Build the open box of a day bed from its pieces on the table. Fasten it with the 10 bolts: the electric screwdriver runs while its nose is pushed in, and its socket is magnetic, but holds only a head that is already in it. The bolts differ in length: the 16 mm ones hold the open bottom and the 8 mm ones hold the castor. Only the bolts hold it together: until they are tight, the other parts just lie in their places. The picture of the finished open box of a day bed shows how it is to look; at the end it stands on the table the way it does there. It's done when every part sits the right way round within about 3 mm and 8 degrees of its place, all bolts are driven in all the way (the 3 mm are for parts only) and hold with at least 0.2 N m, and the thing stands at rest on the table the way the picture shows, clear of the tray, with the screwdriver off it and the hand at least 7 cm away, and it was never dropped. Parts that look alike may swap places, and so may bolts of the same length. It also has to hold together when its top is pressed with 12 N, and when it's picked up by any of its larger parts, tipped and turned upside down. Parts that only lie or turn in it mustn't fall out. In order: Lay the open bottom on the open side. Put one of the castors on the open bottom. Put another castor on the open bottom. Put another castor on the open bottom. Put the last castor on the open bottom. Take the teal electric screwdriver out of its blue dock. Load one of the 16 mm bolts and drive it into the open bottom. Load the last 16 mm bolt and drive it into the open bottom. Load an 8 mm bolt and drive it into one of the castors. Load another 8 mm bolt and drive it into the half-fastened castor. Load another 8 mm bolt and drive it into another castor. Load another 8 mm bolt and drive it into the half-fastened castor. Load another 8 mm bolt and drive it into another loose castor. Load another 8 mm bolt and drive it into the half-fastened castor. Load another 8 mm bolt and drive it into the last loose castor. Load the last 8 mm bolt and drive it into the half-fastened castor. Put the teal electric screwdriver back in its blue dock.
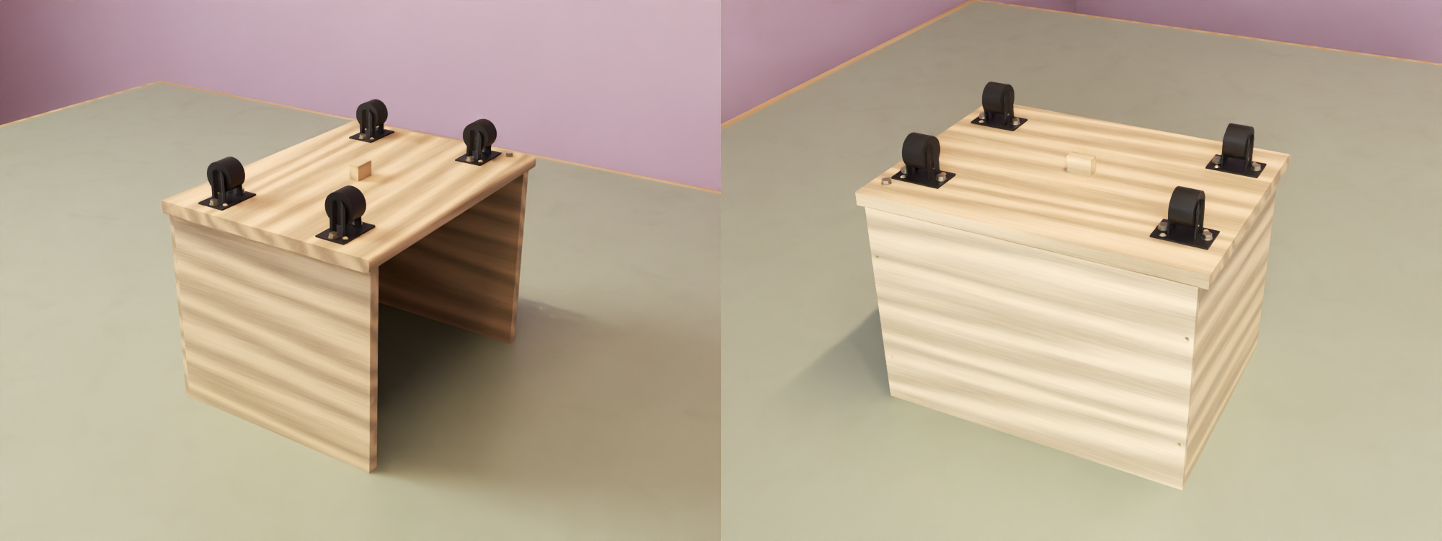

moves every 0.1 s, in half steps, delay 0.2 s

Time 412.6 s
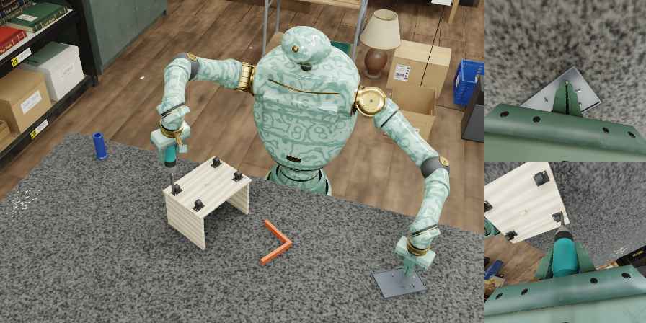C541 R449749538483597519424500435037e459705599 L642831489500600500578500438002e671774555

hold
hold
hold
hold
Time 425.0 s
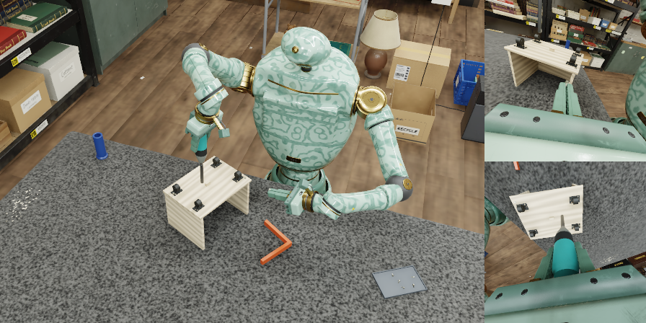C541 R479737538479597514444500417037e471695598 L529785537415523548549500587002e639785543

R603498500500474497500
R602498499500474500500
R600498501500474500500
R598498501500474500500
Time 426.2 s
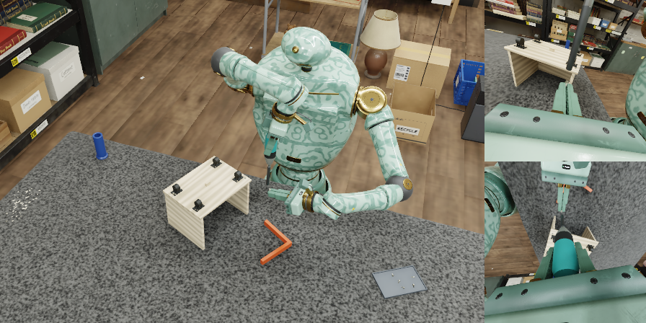C541 R526740537475597504483500401037e493694589 L529785537415523548549500587002e639785543

hold
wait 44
R502498501
R504502501e499508494
R507506500
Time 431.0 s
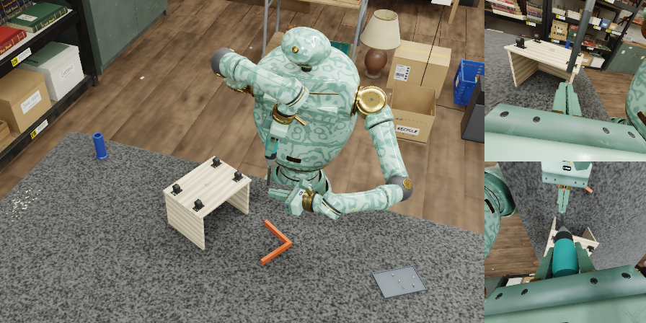C541 R527740537475597504483500401037e493694589 L529785537415523548549500587002e639785543

R507510497
R508510499
R504510501
R502506501
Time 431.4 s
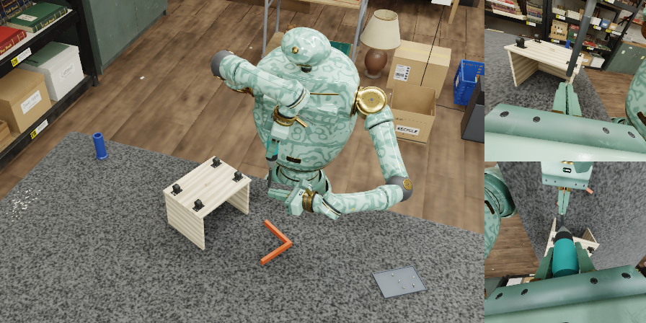C541 R528742537475597504483500401037e493697587 L529785537415523548549500587002e639786543

R500502500
R500500500
R503500502
R504498505
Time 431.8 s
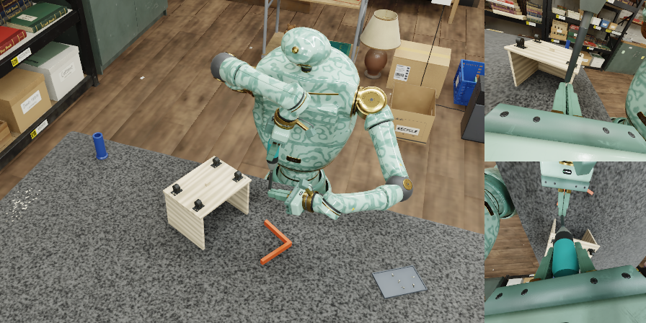C541 R528744537475597504483500401037e493697587 L529785537415523548549500587002e639785543

R500498507
R495498504
R497498498
R502500497
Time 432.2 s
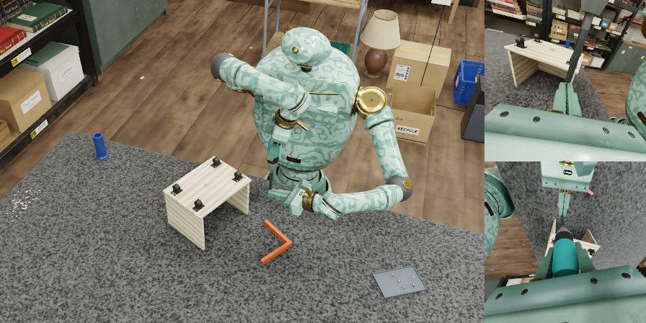C541 R528744537475597504483500401037e492697587 L529786537415524548549500587002e639785543

R506498502 L502496501
R505498506499504502500
R501498506500520500500
R498500503500540500500
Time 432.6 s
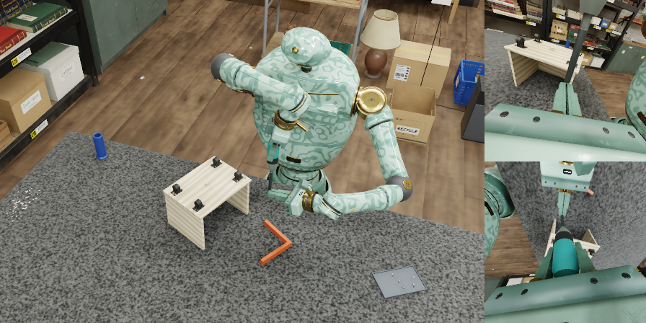C541 R529744537475597504483500401037e493697587 L529785537415524548549500587002e639785543

R500500503500554500500
R502500504500558500500
R501500506500564500500
R502500504500570500500
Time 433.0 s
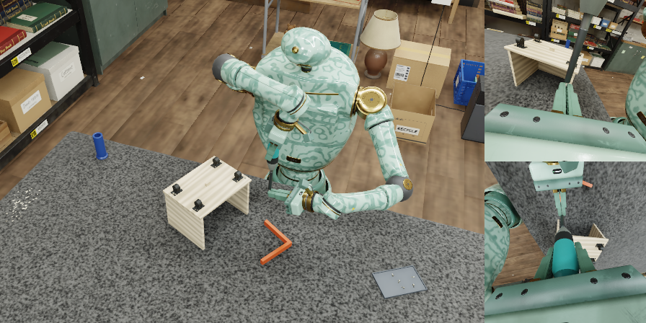C541 R529744537477597512454500411037e495698585 L529786537416524548549500587001e639785543

R504500505500572500500
R505500504500574500500
R505500504500572500500
R503500502500570500500
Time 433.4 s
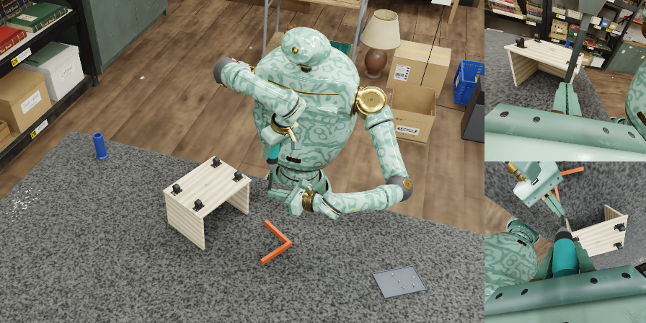C541 R529744538484597520420500439037e495700584 L529786537416524548549500587002e639785543

R503500502498562499500e473524490
R503500502498556499500
R503502502500548500500
R502500501500536500500
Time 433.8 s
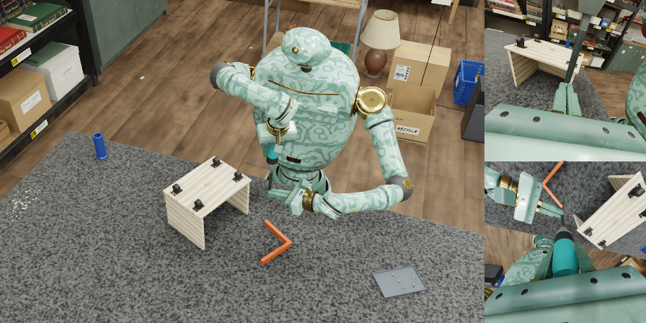C541 R530744538497597525400500490037e490705582 L529785537416524548549500587001e639785543

R502500501500524500500
R502500501500516500500
hold
hold
